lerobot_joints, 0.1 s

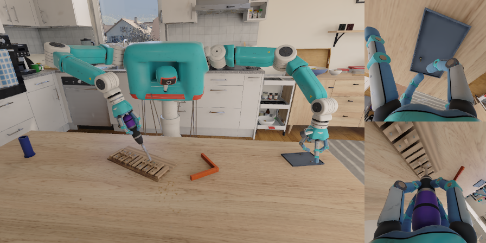R joints 87 48 -91 107 93 -47 -8, 438 -68 181, 7 41 -91, 12 90 41, 29, tips 0 -20 123, 22 0 122, 0 23 122, -20 0 122. L joints 37 90 -78 67 -66 52 -128, 321 703 50, 0 1 -100, -26 -97 -1, 13, tips 0 13 111, 95 0 110, 0 -13 111, -95 0 110. Torso joints 470. Base. Camera 1140 234 535, -91 -12 -40, -13 99 -2
{"right_j1.pos": 87.5, "right_j2.pos": 48.4, "right_j3.pos": -91.2, "right_j4.pos": 107.0, "right_j5.pos": 93.3, "right_j6.pos": -47.2, "right_j7.pos": -8.3, "right_grip.pos": 23, "right_thumb_x.pos": 0.0, "right_thumb_y.pos": -19.7, "right_thumb_z.pos": 123.0, "right_index_x.pos": 22.4, "right_index_y.pos": 0.0, "right_index_z.pos": 122.2, "right_middle_x.pos": 0.0, "right_middle_y.pos": 22.7, "right_middle_z.pos": 122.2, "right_ring_x.pos": -19.9, "right_ring_y.pos": 0.0, "right_ring_z.pos": 122.4, "left_j1.pos": 37.2, "left_j2.pos": 90.3, "left_j3.pos": -78.0, "left_j4.pos": 66.9, "left_j5.pos": -66.3, "left_j6.pos": 52.1, "left_j7.pos": -127.6, "left_grip.pos": 10, "left_thumb_x.pos": 0.0, "left_thumb_y.pos": 13.1, "left_thumb_z.pos": 111.3, "left_index_x.pos": 95.1, "left_index_y.pos": 0.0, "left_index_z.pos": 109.6, "left_middle_x.pos": 0.0, "left_middle_y.pos": -12.8, "left_middle_z.pos": 111.3, "left_ring_x.pos": -95.0, "left_ring_y.pos": 0.0, "left_ring_z.pos": 109.7, "t1.pos": 470.0, "forward.pos": 0.0, "left.pos": 0.0, "turn_left.pos": 0.0}

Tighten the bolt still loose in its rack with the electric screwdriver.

{"right_j1.pos": 94.9, "right_j2.pos": 35.1, "right_j3.pos": -91.8, "right_j4.pos": 91.5, "right_j5.pos": 100.4, "right_j6.pos": -62.3, "right_j7.pos": -8.3, "right_grip.pos": 11, "right_thumb_x.pos": 1.0, "right_thumb_y.pos": -2.5, "right_thumb_z.pos": 114.3, "right_index_x.pos": -11.6, "right_index_y.pos": 6.0, "right_index_z.pos": 99.2, "right_middle_x.pos": 6.0, "right_middle_y.pos": -11.3, "right_middle_z.pos": 99.3, "right_ring_x.pos": 3.2, "right_ring_y.pos": 6.0, "right_ring_z.pos": 109.3, "left_j1.pos": 37.4, "left_j2.pos": 90.8, "left_j3.pos": -78.8, "left_j4.pos": 67.7, "left_j5.pos": -65.5, "left_j6.pos": 51.5, "left_j7.pos": -111.7, "left_grip.pos": 10, "left_thumb_x.pos": 0.0, "left_thumb_y.pos": 12.5, "left_thumb_z.pos": 111.3, "left_index_x.pos": 96.3, "left_index_y.pos": 0.0, "left_index_z.pos": 108.4, "left_middle_x.pos": 0.0, "left_middle_y.pos": -13.5, "left_middle_z.pos": 111.7, "left_ring_x.pos": -96.5, "left_ring_y.pos": 0.0, "left_ring_z.pos": 108.2, "t1.pos": 470.1, "forward.pos": 0.1, "left.pos": 0.0, "turn_left.pos": 0.0}
